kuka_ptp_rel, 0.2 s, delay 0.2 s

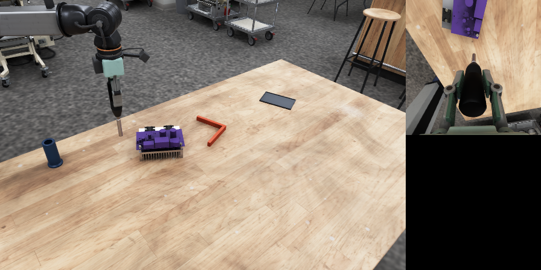R joints -48 95 164 164 0 -95 152, 574 578 252, 0 -1 -100, 97 -24 0, 33. Torso joints 685. Base. Camera 1329 274 723, -60 52 -61, 63 78 4

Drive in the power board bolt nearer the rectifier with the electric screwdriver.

PTP_REL {A1 -0.08, A2 -0.26, A3 3.0, A4 3.0, A5 -0.15, A6 0.33, A7 0.07}
GRIP(15.4)
